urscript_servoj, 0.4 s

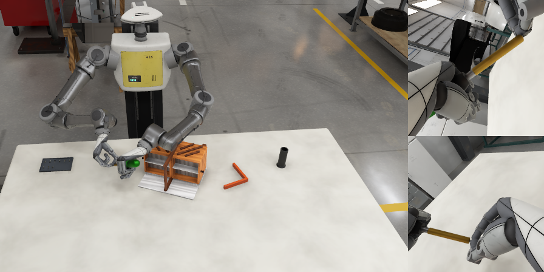R joints 42 44 -46 117 17 -78 148, 718 -148 156, 56 65 -52, 57 -75 -34, 0, tips 19 45 122, 20 57 124, 7 47 75, -11 44 66. L joints 74 23 -60 52 -95 22 128, 851 -96 181, 68 -14 -72, -21 91 -37, 0, tips 22 -64 115, 21 -41 73, 6 -39 73, -10 -36 67. Torso joints 634. Base. Camera 2077 -6 1333, -78 15 -60, 15 99 5
servoj([0.7314, 0.7668, -0.8046, 2.0379, 0.3035, -1.3580, 2.5783]) # right
rq_move(255) # right
set_thumb([0.019, 0.045, 0.122]) # right
set_index([0.020, 0.057, 0.124]) # right
set_middle([0.007, 0.047, 0.075]) # right
set_ring([-0.011, 0.044, 0.066]) # right
servoj([1.2936, 0.4073, -1.0394, 0.9067, -1.6642, 0.3788, 2.2405]) # left
rq_move(255) # left
set_thumb([0.022, -0.064, 0.115]) # left
set_index([0.021, -0.041, 0.073]) # left
set_middle([0.006, -0.039, 0.073]) # left
set_ring([-0.010, -0.036, 0.067]) # left
set_torso([0.634])
set_base([0.000, 0.000, 0.0000])

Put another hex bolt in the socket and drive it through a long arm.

servoj([0.7189, 0.7545, -0.8299, 2.0482, 0.2212, -1.3984, 2.5983]) # right
set_thumb([0.020, 0.046, 0.121]) # right
set_index([0.020, 0.054, 0.123]) # right
servoj([1.2967, 0.4088, -1.0413, 0.9074, -1.6667, 0.3817, 2.2465]) # left
set_thumb([0.025, -0.071, 0.110]) # left
set_index([0.022, -0.049, 0.060]) # left
set_middle([0.005, -0.048, 0.061]) # left
set_ring([-0.011, -0.047, 0.059]) # left
set_base([0.000, 0.000, -0.0002])
